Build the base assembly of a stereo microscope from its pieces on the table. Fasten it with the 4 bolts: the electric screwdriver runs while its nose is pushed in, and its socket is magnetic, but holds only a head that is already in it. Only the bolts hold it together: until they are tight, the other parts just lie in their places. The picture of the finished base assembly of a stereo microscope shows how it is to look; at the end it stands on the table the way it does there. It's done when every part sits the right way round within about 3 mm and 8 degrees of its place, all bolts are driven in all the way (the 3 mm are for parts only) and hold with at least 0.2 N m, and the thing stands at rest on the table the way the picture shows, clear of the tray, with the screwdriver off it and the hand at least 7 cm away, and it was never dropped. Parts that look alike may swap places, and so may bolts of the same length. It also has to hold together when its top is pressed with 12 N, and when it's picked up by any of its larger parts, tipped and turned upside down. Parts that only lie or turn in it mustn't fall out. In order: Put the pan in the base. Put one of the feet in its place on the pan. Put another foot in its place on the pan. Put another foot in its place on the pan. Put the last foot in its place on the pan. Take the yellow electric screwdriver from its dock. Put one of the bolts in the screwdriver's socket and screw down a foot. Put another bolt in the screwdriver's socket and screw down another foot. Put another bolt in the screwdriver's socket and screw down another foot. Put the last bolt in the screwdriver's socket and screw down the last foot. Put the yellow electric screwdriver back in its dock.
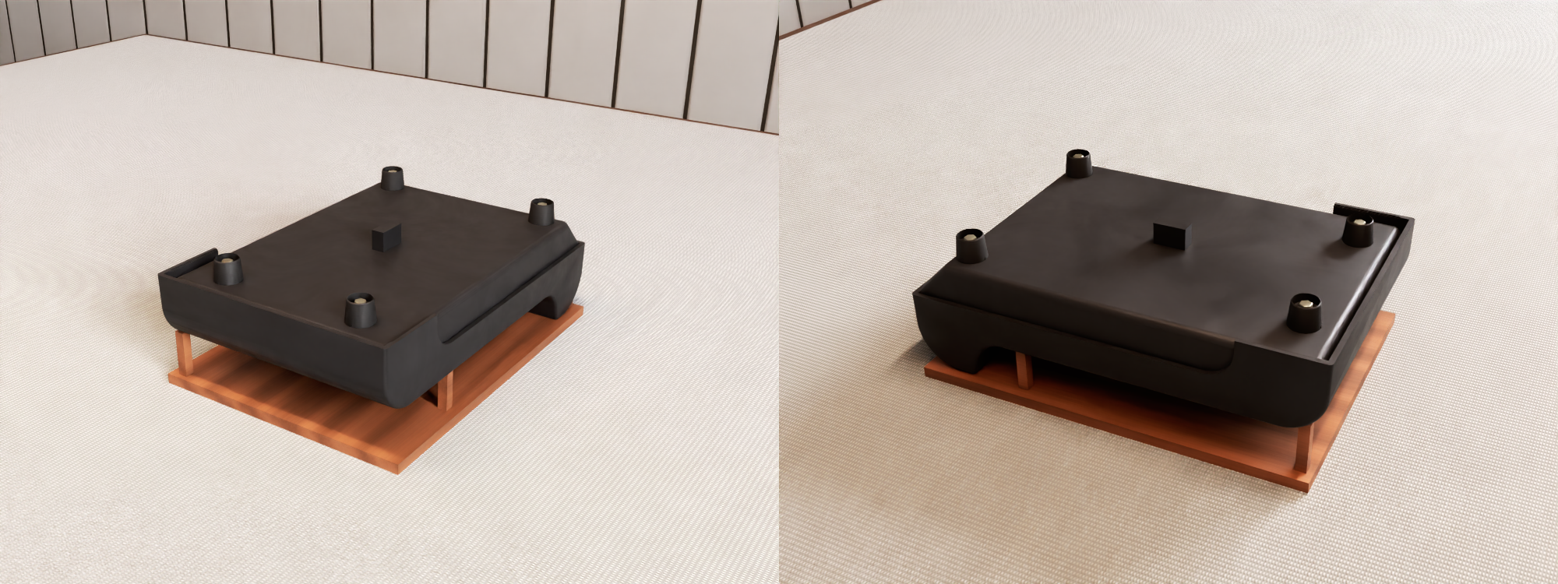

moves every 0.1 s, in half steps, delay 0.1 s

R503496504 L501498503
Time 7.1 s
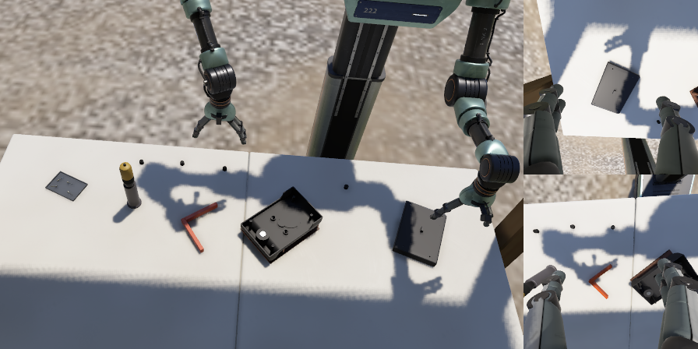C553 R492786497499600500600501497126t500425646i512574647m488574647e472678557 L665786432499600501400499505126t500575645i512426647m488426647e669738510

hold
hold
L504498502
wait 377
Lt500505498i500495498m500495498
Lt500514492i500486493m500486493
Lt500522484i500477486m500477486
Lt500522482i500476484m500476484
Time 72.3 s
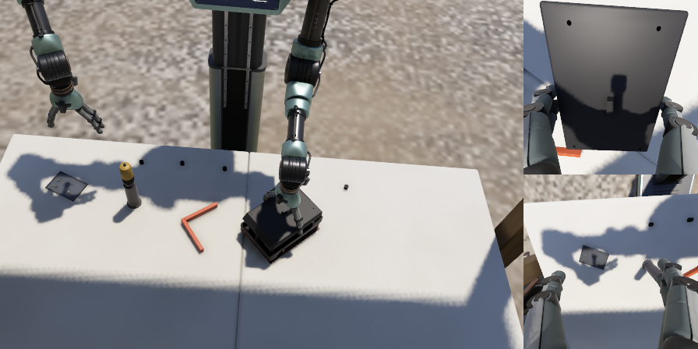C553 R383786501499600500600501497126t500425646i512574647m488574647e363678561 L545825453500600499562499422126t500576644i512422644m488422644e552744529

hold
hold
hold
hold
hold
hold
hold
hold
hold
hold
hold
hold
hold
Li500517506
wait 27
L503500504
L503504504497500501500
L504508506496500500500
L504508506494500499500
L503508504
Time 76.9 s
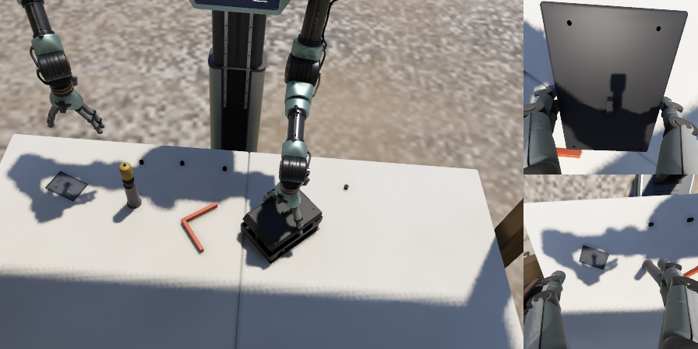C553 R383786501499600500600501497126t500425646i512574647m488574647e363678561 L545826453500600497562498422126t500576644i512422644m488422644e552744530

hold
L502500501
L499500502
hold
L501500503501500503500
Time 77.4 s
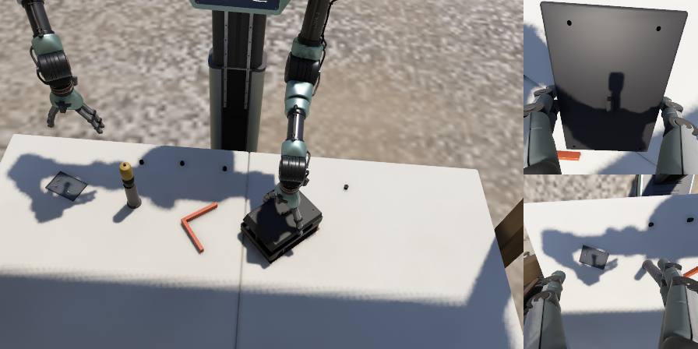C553 R383786501499600500600501497126t500425646i512574647m488574647e363678561 L545828453501600496562496422126t500576644i512422644m488422644e552745531

L504504502503500504500
L505508503503500504500
L505508503
L504508502498500504500
L502508501
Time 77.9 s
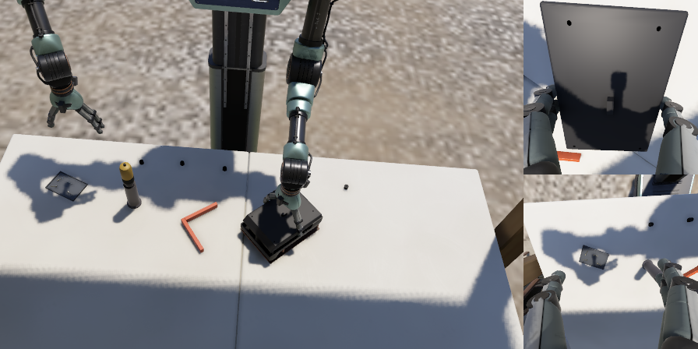C553 R383786501499600500600501497126t500425646i512574647m488574647e363678561 L545830453498600497562499422126t500576644i512422644m488422644e553744530

L502510501
L502508501
hold
hold
hold
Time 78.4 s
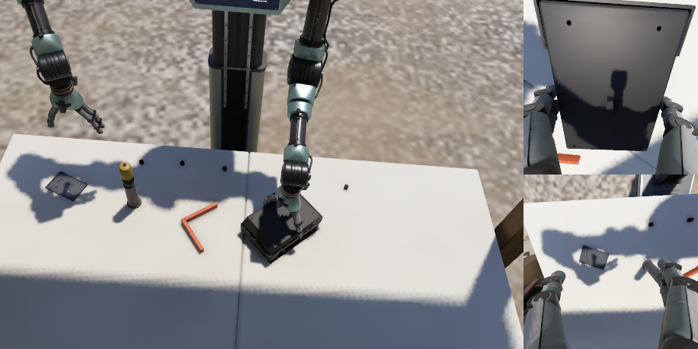C553 R383786501499600500600501497126t500425646i512574647m488574647e363678561 L545832453497600496562499422126t500576644i512422644m488422644e553744529

hold
hold
hold
hold
hold
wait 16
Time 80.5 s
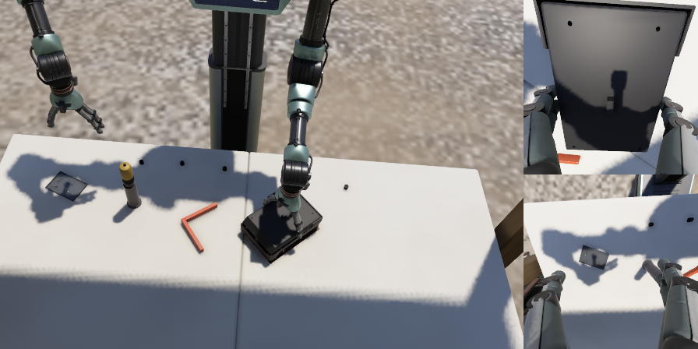C553 R383786501499600500600501497126t500425646i512574647m488574647e363678561 L545832453497600496562499422126t500576644i512422644m488422644e554744529

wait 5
L502502501
L502504501501500498500
L502504501
L502504501
L501504503
L501502503501500498500
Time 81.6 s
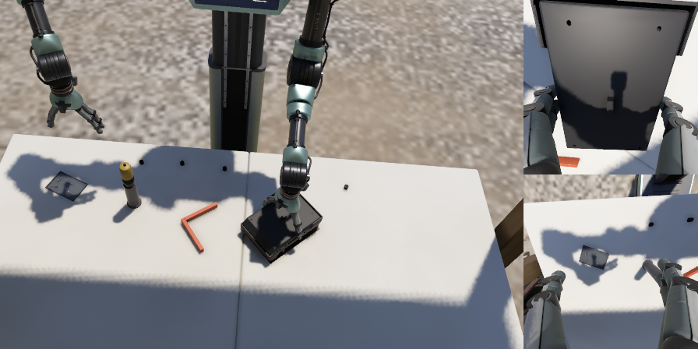C553 R383786501499600500600501497126t500425646i512574647m488574647e363678561 L545834453498600497562499422126t500576644i512422644m488422644e553744528

L501500503504500497500
L501500503
L499500502501500498500
L499500502501500498500
L501500503
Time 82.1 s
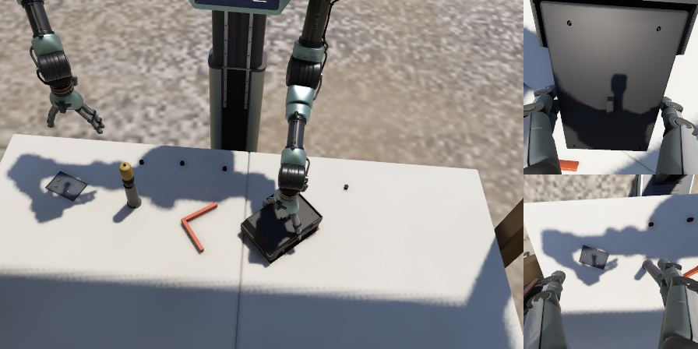C553 R383786501499600500600501497126t500425646i512574647m488574647e363678561 L545834453500600499562499422126t500576644i512422644m488422644e552743526

L501502503
L501504503
L502498501
hold
hold
hold
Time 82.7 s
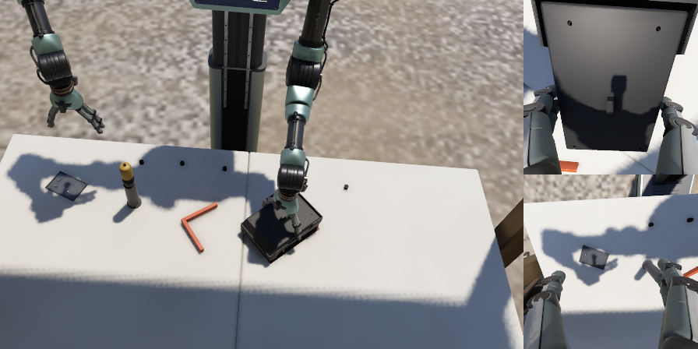C553 R383786501499600500600501497126t500425646i512574647m488574647e363678561 L544834453501600499562499422126t500576644i512422644m488422644e552743525

L501498503
hold
Li500516505
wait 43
Lt500484505i500512504m500512504
Lt500495502i500504502m500504502
Lt500501500i500499500m500499500
Lt500502500i500498499m500498499
Lt500503499i500497498m500497498
Lt500503498i500496497m500496497
Lt500509494i500492495m500493495
Lt500507495i500495497m500495497
Lt500504497i500498499m500498499
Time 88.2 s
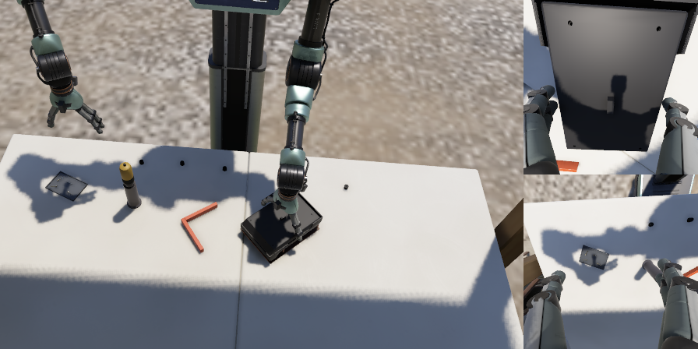C553 R383786501499600500600501497126t500425646i512574647m488574647e363678561 L544834453501600499562499422126t500584640i512416640m488416640e552743526

hold
Lt500502499i500499499m500499499
L501492503t500502499
L501482503
L502464501
L502448501t500496503i500503503m500503503
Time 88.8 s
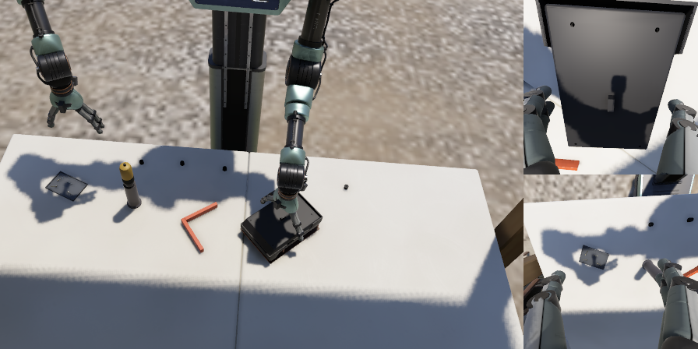C553 R383786501499600500600501497126t500425646i512574647m488574647e363678561 L544832453501600499562499422126t500588638i512414639m488414639e552743528

L502440501t500493504i500503502m500503502
L502442501t500486506i500509504m500509504
L503464504t500499501i500502501m500502501
hold
L502498501
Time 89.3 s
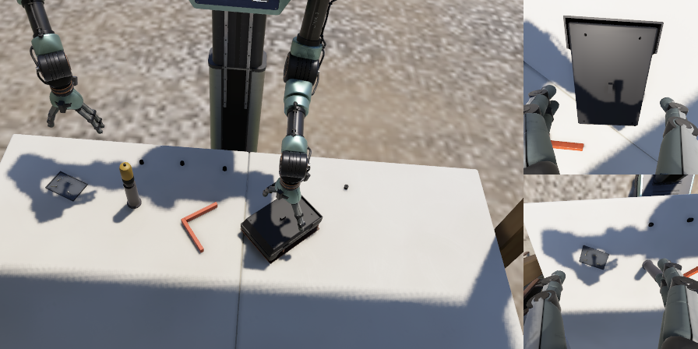C553 R383785501499600500600501497126t500425646i512574647m488574647e363678561 L544819453501600499562499422126t500578643i512419642m488419642e551744531

hold
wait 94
Lt500499500i500501501m500501501
Lt500496502i500504503m500504503
Lt500493504i500507504m500507504
Lt500492504i500508504m500508504
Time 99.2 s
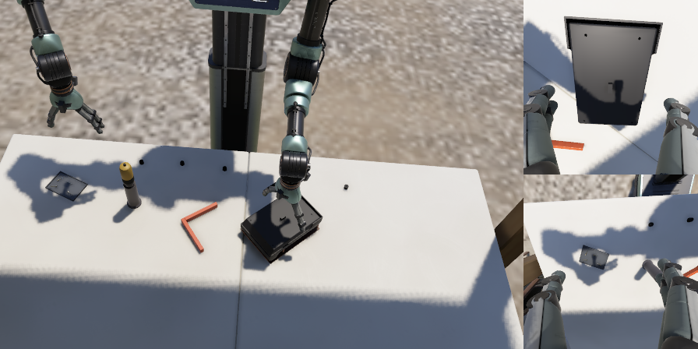C553 R383785501499600500600501497126t500425646i512574647m488574647e363678561 L544819453501600499562499422126t500583641i512418642m488418642e551744531

Lt500494503i500506503m500506503
Lm500504502
Li500502501
hold
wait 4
L505498504502498501500t500498501i500503501m500502501
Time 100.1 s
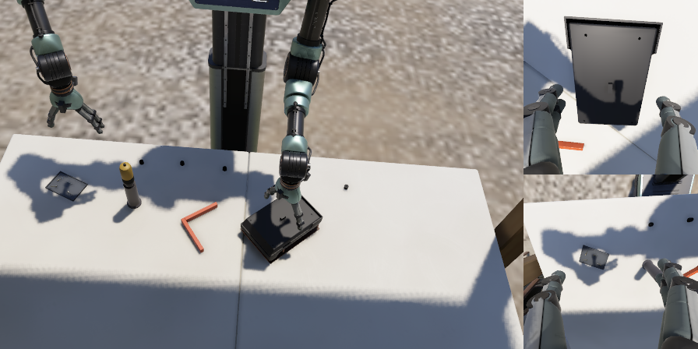C553 R383785501499600500600501497126t500425646i512574647m488574647e363678561 L544819453501600499562499422126t500575645i512426646m488426646e551744531

L512498508504492502500t500494502i500505502m500505502
L525498517506482505500t500487504i500510503m500510503
L540496527511470510500t500478505i500517504m500517504
L552494534515460514500t500480504i500516503m500516503
L558494542519454516500t500477502i500518503m500518503
